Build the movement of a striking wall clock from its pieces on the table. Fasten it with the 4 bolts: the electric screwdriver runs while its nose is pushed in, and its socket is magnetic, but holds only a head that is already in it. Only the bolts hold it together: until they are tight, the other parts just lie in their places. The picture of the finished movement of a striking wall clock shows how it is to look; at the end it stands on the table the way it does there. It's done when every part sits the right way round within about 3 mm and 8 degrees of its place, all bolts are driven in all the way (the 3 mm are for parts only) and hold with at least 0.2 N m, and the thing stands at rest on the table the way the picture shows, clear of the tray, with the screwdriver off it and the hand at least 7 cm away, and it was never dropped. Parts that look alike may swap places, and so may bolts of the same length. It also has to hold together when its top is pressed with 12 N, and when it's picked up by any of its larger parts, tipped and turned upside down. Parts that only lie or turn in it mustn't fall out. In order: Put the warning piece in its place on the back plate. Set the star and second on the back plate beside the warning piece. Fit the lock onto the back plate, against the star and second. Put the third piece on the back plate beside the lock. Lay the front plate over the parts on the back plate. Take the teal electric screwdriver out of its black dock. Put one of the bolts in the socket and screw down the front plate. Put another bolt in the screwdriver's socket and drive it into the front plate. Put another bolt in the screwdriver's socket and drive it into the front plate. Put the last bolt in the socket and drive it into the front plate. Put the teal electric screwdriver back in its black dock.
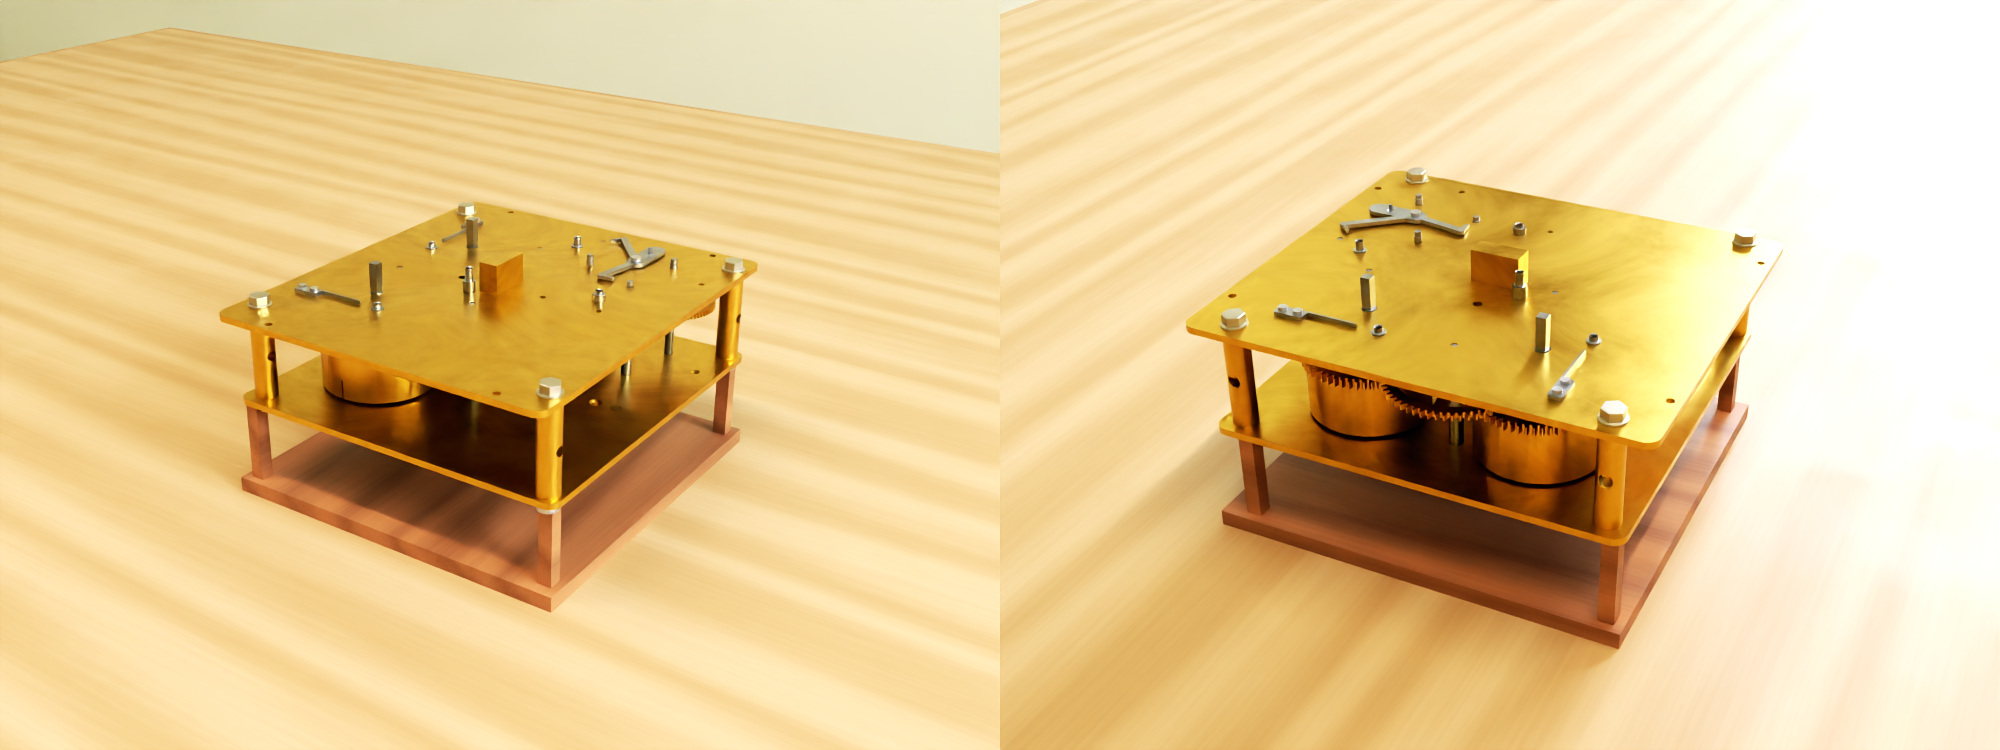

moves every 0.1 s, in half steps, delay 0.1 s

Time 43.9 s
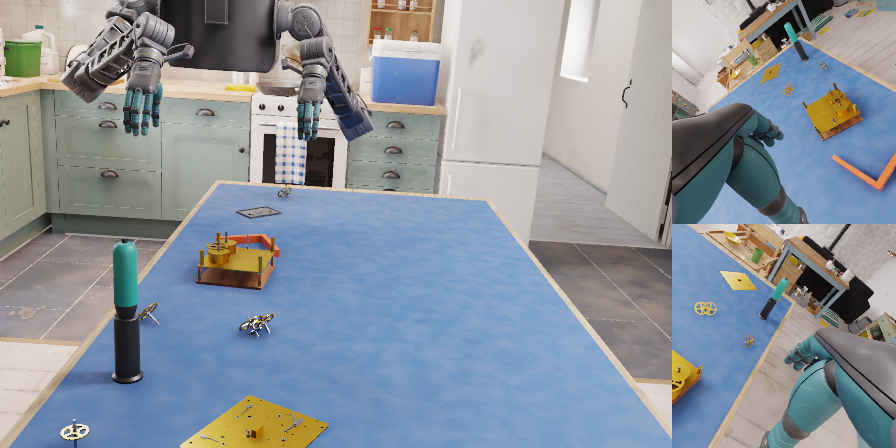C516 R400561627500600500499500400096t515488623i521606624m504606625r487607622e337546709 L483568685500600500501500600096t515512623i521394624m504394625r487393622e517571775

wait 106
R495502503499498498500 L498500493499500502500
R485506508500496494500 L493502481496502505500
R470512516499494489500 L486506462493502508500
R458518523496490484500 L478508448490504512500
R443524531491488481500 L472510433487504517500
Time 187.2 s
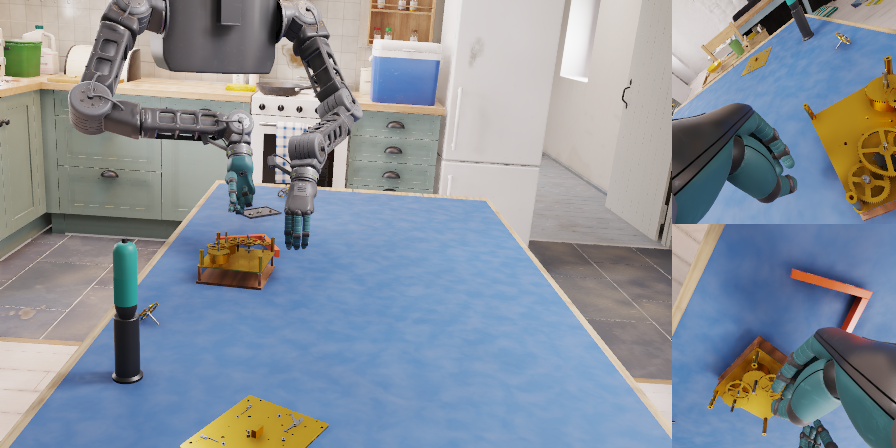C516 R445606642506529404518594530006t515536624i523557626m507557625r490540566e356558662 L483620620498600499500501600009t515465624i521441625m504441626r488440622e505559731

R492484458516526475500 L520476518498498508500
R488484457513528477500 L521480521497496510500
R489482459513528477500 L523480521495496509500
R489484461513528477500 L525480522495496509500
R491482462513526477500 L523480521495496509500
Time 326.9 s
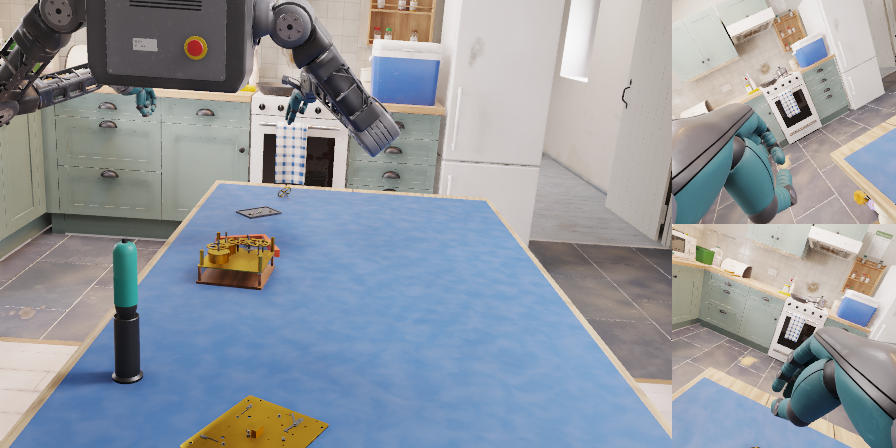C516 R466575779471591531494466594006t515536624i523558625m506558625r490540566e526562664 L362576776524591534489537408001t517465606i518441608m506456574r490460566e295559665

R486510485506496493500
R493504494503498497500
hold
hold
hold
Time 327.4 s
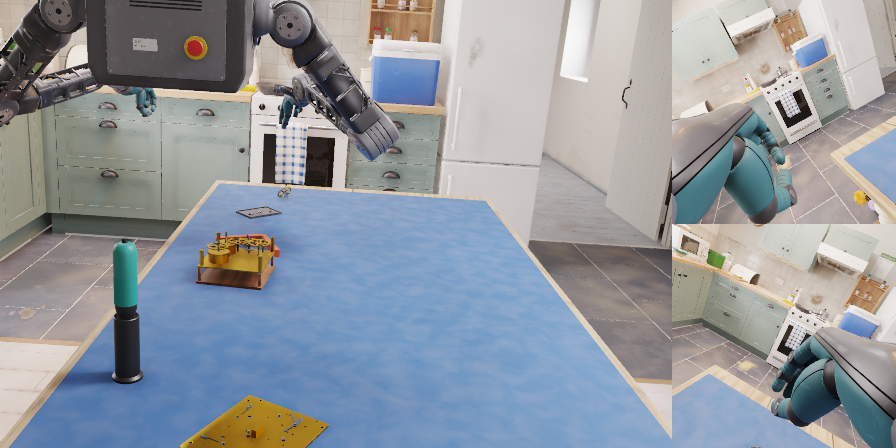C516 R464576776475591534489463592006t515536624i523558625m506558625r490540566e526563662 L362576776524591534489537408001t517465606i518441608m506456574r490460566e295559665

hold
B501500499
B503500494
B507500486
B511500477
B515500469
B519501461
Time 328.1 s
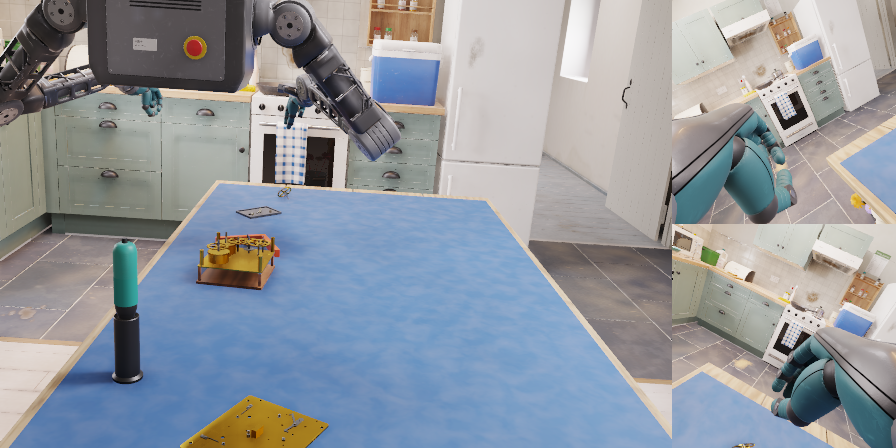C516 R469576777476591534493463593006t515536624i523558625m506558625r490540566e527563661 L367576781526591533485537408001t517465606i518441608m506456574r490460566e296559672

B523502454
B527502448
B531503442
B535506436
B538508430
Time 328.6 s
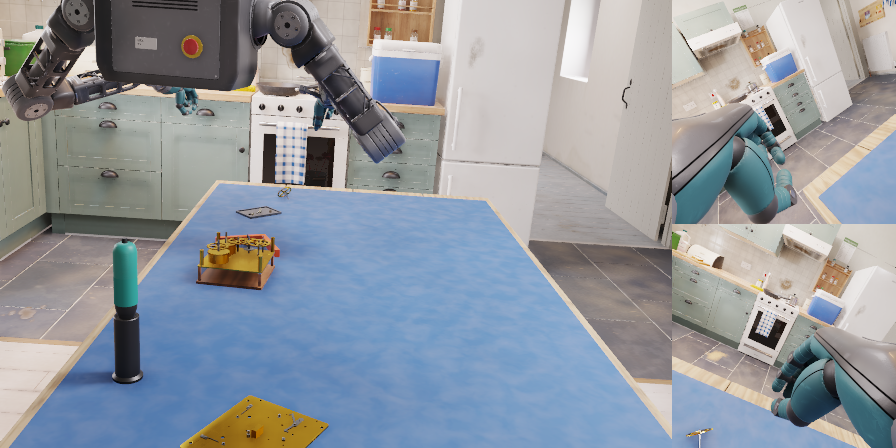C516 R492576778482591538509463592006t515536624i523558625m506558625r490540566e529563654 L393576799531591528470537412001t517465606i518441608m506456574r490460566e303559704

B541510425
B543514422
B545517419
B545520417
B545524415
